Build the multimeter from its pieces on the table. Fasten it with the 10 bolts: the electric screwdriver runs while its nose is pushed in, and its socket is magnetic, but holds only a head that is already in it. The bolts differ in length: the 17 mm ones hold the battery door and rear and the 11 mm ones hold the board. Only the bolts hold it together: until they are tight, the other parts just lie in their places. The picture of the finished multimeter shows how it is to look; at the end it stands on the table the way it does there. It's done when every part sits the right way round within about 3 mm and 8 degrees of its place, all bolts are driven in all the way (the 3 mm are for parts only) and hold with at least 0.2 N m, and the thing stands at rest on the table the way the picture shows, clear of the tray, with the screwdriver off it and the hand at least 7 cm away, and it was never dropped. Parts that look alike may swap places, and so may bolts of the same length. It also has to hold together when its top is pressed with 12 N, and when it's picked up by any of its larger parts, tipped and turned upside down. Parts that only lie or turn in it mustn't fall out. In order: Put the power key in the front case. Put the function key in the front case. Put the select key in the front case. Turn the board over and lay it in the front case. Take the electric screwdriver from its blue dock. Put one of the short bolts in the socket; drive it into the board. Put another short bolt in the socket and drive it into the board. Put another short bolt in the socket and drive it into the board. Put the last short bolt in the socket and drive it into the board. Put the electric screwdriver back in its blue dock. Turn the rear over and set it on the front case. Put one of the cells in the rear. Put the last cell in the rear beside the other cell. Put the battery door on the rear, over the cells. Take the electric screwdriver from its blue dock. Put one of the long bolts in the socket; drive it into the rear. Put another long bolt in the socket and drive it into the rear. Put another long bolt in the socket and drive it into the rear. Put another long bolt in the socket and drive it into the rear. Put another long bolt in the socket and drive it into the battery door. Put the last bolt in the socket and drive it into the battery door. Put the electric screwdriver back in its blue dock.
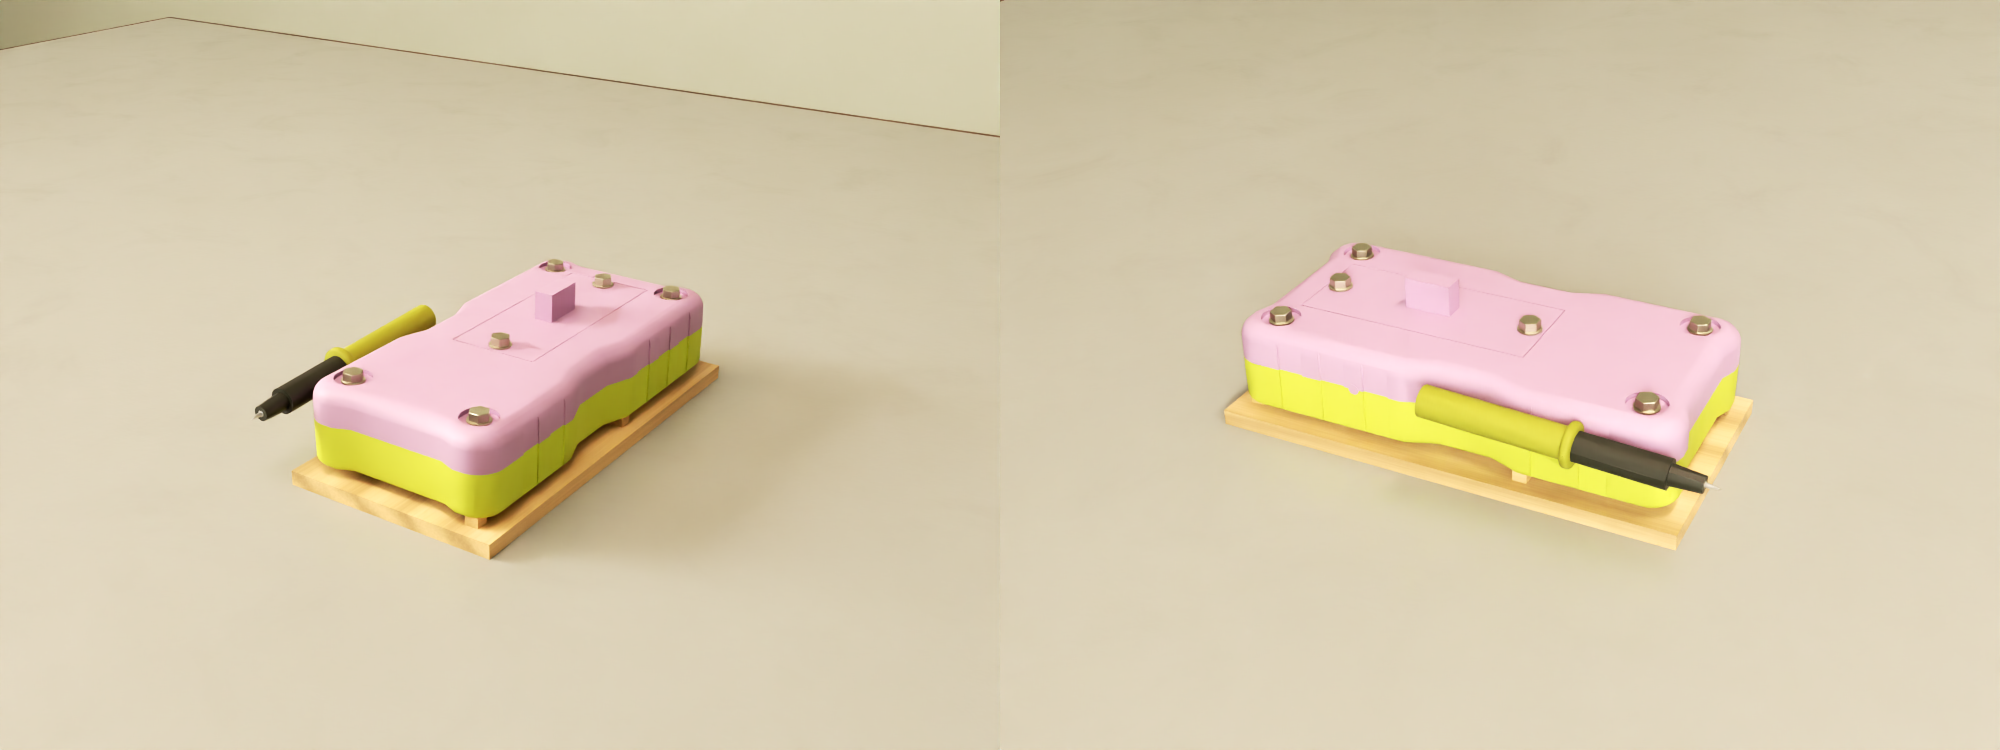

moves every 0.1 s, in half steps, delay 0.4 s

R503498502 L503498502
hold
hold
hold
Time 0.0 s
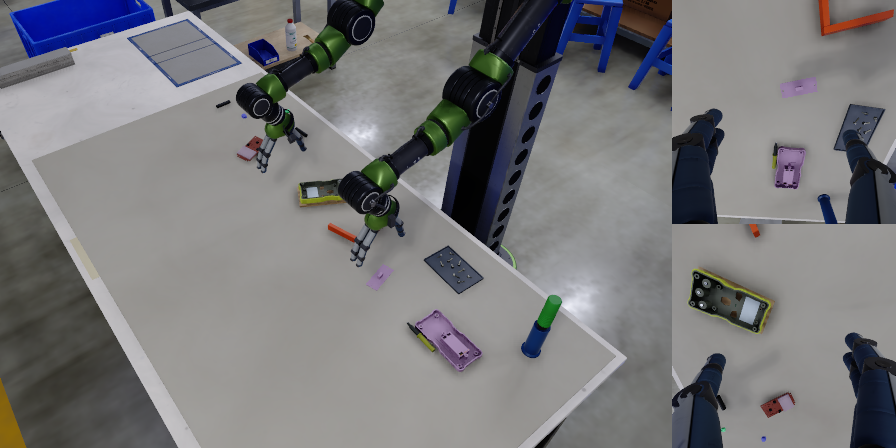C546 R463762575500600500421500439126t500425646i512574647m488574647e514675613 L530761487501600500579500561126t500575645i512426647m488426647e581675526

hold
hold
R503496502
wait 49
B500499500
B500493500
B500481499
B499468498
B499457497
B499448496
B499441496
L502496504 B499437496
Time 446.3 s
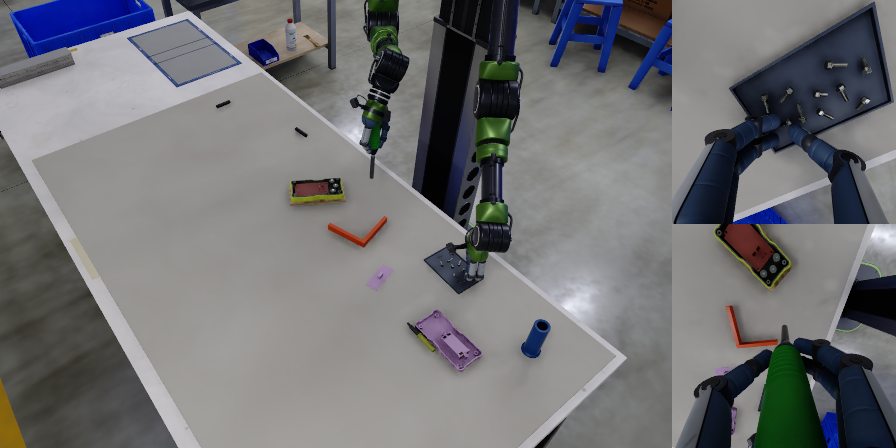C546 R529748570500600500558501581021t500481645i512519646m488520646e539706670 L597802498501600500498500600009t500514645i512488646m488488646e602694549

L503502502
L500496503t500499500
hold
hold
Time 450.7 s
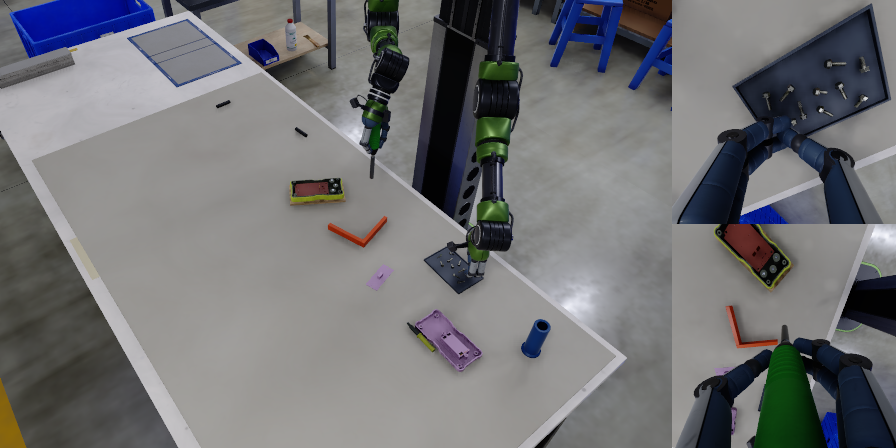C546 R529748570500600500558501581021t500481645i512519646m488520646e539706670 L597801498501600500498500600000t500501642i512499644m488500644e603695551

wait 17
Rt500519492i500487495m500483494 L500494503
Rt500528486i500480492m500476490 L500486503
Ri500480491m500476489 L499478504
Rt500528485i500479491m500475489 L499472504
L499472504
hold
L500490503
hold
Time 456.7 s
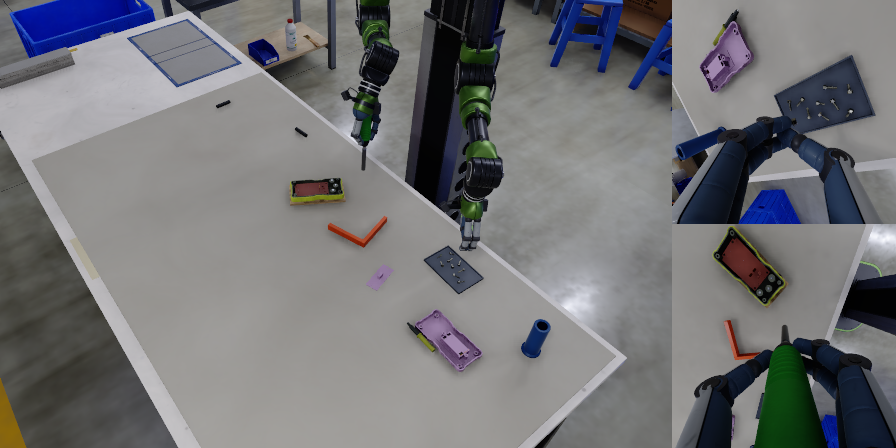C546 R524748579499600500558500582020t500482644i512518645m488519646e533706680 L591780502497590456496544590000t500501642i512499644m488500644e599707597

hold
hold
hold
hold
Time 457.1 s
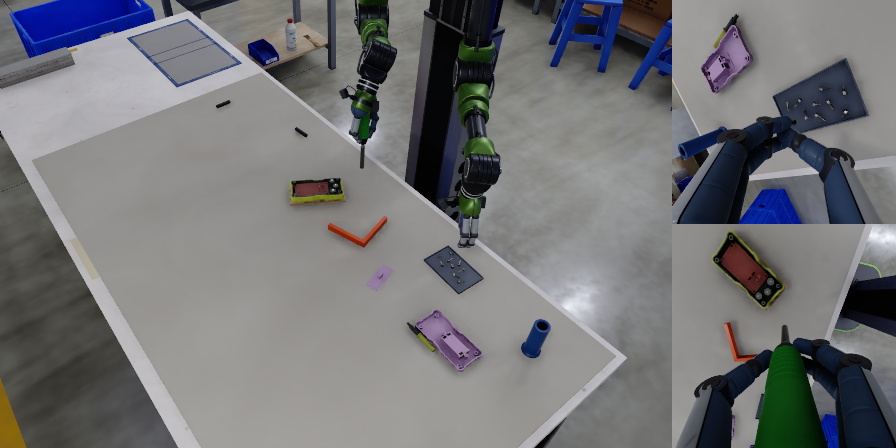C546 R522748581500600499558501581020t500482644i512518645m488519646e532706681 L590778504497589455496545589000t500501642i512499644m488500644e599707597

hold
hold
R499496494500506497500 L495500506501498506500
R499496482499512494500 L485500509505494514500
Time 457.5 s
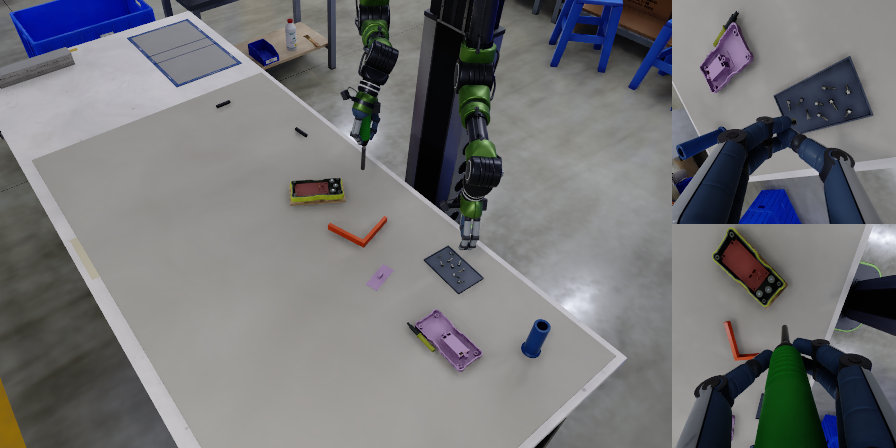C546 R523748580500600500558501581020t500482644i512518645m488519646e532706680 L591779503497589455496545589000t500501642i512499644m488500644e599707597

R497494462500528487500 L470500522509486527500
R494492442502542478500 L454498535514478544500
R494488424502556471500 L441498550517472556500
R493486415502564468500 L433496557521470564500
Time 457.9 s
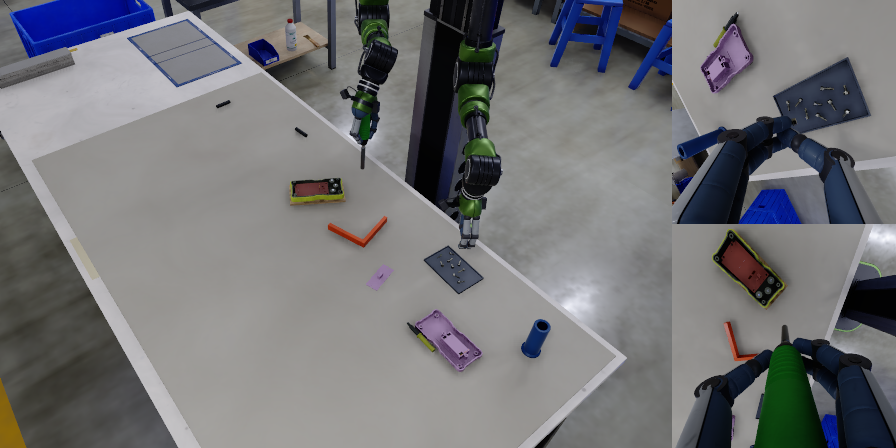C546 R522748580500600499559500581020t500482644i512518645m488519646e532706679 L590779504496589455495544589000t500501642i512499644m488500644e599707597

R492488413502568468500 L428498560521468567500
R492490413502568468500 L426500562523468568500
R493492415502566468500 L425504563523466568500
R494490419501564470500 L425506563523466568500
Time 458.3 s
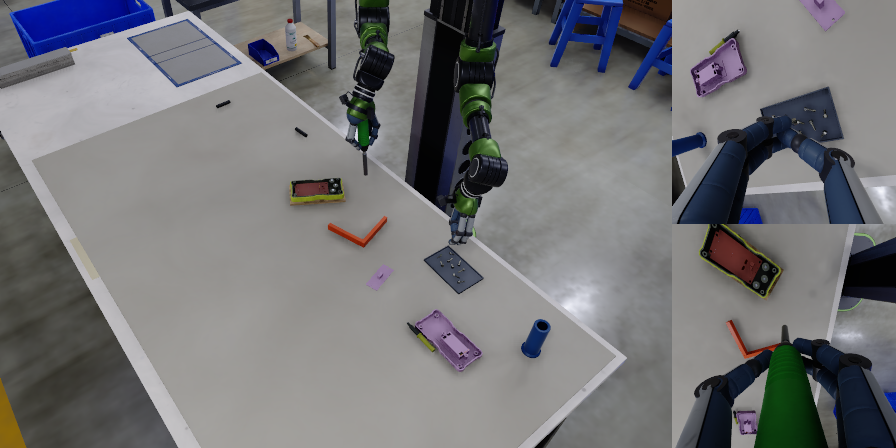C546 R522747569514599499577490563020t500482644i512518645m488519646e531702664 L581779510478590461473532591000t500501642i512499644m488500644e599707600

R495490432500554474500 L428506563521466567500
R495492451500542480500 L428506560520466569500
R498496473500526487500 L426506559520468569500
R499496489 L425508560521468570500
